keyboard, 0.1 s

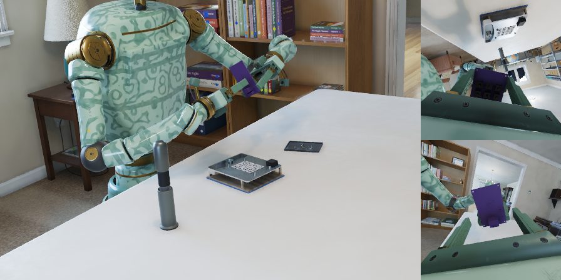R 36 484 1804, 69 -21 69, 57 -44 -70, 92. L 94 501 1841, -55 42 -72, 56 -45 -70, 71. Base. Camera 1476, -3 34 94, 100 8 0

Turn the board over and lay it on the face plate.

R> d2 r1 w3 L> x5
